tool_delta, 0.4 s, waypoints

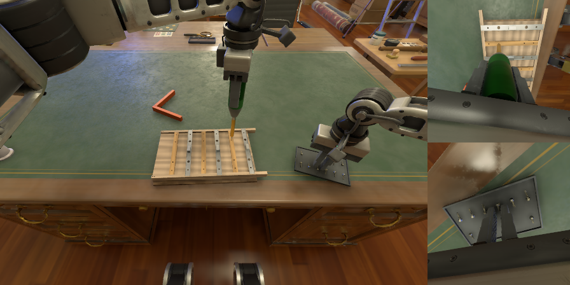R 309 434 283, 0 100 0, -90 0 44, 9. L 53 259 362, 1 100 0, -21 0 -98, 38. Base. Head 0 50. Camera 454, 0 77 64, 100 0 0

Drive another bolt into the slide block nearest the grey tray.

R500501507500500500501 L500500504500500500462 E500500
